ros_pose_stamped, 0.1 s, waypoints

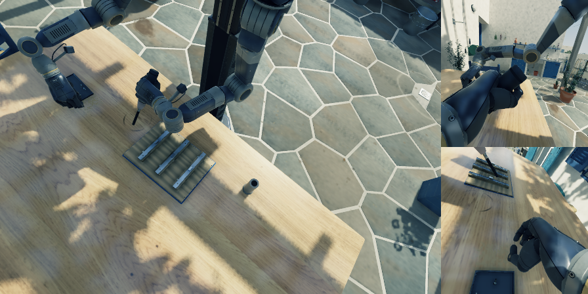R 514 -241 57, -19 8 -98, 37 93 1, 1, tips 18 35 107, 18 59 108, 6 43 74, -10 40 66, -21 39 60. L 293 -56 178, -59 -59 -55, -40 81 -44, 0, tips 36 -65 102, 20 -35 71, 6 -34 71, -9 -30 67, -21 -29 66. Base. Camera 664 455 907, -42 -16 -89, -63 76 17
right_pose: {position: {x: 0.5141, y: -0.2407, z: 0.0573}, orientation: {x: -0.186, y: -0.977, z: -0.023, w: 0.103}}
right_gripper: {position: 0.0013}
right_thumb: {thumb_x: 0.0177, thumb_y: 0.0349, thumb_z: 0.1065}
right_index: {index_x: 0.0184, index_y: 0.0595, index_z: 0.1080}
right_middle: {middle_x: 0.0060, middle_y: 0.0429, middle_z: 0.0741}
right_ring: {ring_x: -0.0096, ring_y: 0.0404, ring_z: 0.0658}
right_little: {little_x: -0.0212, little_y: 0.0390, little_z: 0.0595}
left_pose: {position: {x: 0.2931, y: -0.0562, z: 0.1782}, orientation: {x: 0.102, y: -0.874, z: 0.294, w: 0.374}}
left_gripper: {position: 0.0000}
left_thumb: {thumb_x: 0.0361, thumb_y: -0.0651, thumb_z: 0.1019}
left_index: {index_x: 0.0196, index_y: -0.0353, index_z: 0.0713}
left_middle: {middle_x: 0.0055, middle_y: -0.0338, middle_z: 0.0711}
left_ring: {ring_x: -0.0087, ring_y: -0.0297, ring_z: 0.0672}
left_little: {little_x: -0.0210, little_y: -0.0285, little_z: 0.0657}
base: {forward: 0.0000, left: 0.0000, turn_left: 0.000}

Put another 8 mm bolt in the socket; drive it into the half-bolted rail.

right_pose: {position: {x: 0.5142, y: -0.2404, z: 0.0572}, orientation: {x: -0.186, y: -0.977, z: -0.023, w: 0.103}}
right_gripper: {position: 0.0015}
right_thumb: {thumb_x: 0.0179, thumb_y: 0.0348, thumb_z: 0.1065}
right_index: {index_x: 0.0184, index_y: 0.0593, index_z: 0.1078}
right_middle: {middle_x: 0.0058, middle_y: 0.0432, middle_z: 0.0737}
right_ring: {ring_x: -0.0096, ring_y: 0.0403, ring_z: 0.0650}
right_little: {little_x: -0.0210, little_y: 0.0390, little_z: 0.0596}
left_pose: {position: {x: 0.2828, y: -0.0628, z: 0.1565}, orientation: {x: 0.059, y: -0.902, z: 0.279, w: 0.323}}
left_thumb: {thumb_x: 0.0333, thumb_y: -0.0742, thumb_z: 0.0968}
left_index: {index_x: 0.0209, index_y: -0.0443, index_z: 0.0564}
left_middle: {middle_x: 0.0048, middle_y: -0.0429, middle_z: 0.0571}
left_ring: {ring_x: -0.0107, ring_y: -0.0407, ring_z: 0.0512}
left_little: {little_x: -0.0229, little_y: -0.0398, little_z: 0.0440}
base: {forward: 0.0000, left: 0.0004, turn_left: 0.000}
